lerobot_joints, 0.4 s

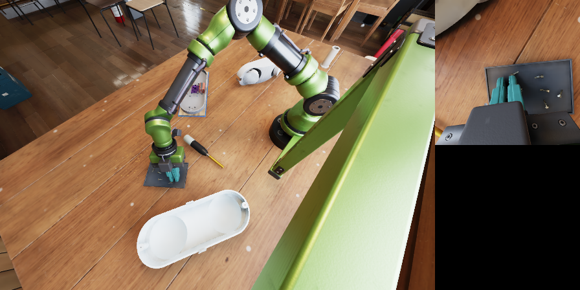R joints -21 54 48 92 -36 50 -76, 232 438 19, -25 28 -93, 76 65 0, 8. Camera 21 451 528, 30 -36 -88, -77 -64 0
{"j1.pos": -20.7, "j2.pos": 54.5, "j3.pos": 47.8, "j4.pos": 91.7, "j5.pos": -36.3, "j6.pos": 49.8, "j7.pos": -75.7, "grip.pos": 8}

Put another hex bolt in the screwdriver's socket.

{"j1.pos": -20.8, "j2.pos": 54.6, "j3.pos": 47.7, "j4.pos": 91.6, "j5.pos": -36.4, "j6.pos": 49.6, "j7.pos": -75.6, "grip.pos": 12}
